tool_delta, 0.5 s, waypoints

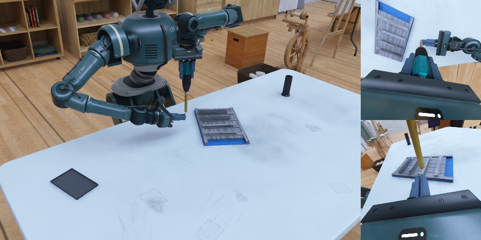R 27 718 1257, 85 26 45, 47 -2 -88, 2. L 38 523 1258, 1 100 -1, -97 1 -26, 33. Base. Camera 1575, 1 50 86, 100 -3 0

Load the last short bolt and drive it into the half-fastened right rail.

R500500500500499501498 L500501506500500500467 B500500500
